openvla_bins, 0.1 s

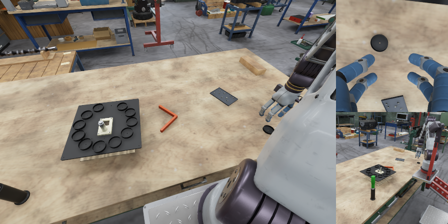R 477 10 658, -1 67 75, -92 29 -26, 56, tips 19 -36 146, 18 36 146, -18 36 146, -18 -36 146. Base. Head -16 48. Camera 614, 0 -67 -74

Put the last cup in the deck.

143 133 131 128 131 131 117 128 128 128 128 128 128 128 128 128 128 128 128 128 128 128 128 128
